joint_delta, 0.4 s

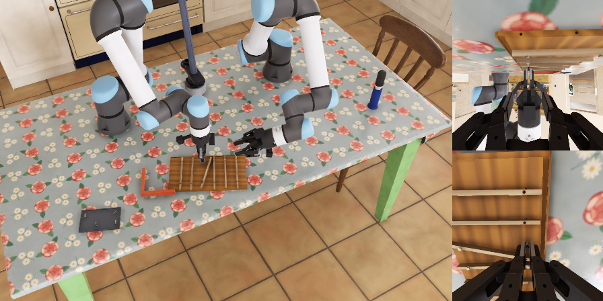R joints 18 13 125 138 90 -47, 452 -153 803, 0 0 -100, -91 42 0, 6. L joints 10 32 105 104 26 54, 512 -17 853, -39 -84 -37, 90 -43 1, 48. Camera 1603 -565 2151, -62 28 -73, 42 91 -1

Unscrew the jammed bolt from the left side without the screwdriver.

R501501500500501036494 L500500499498500499500
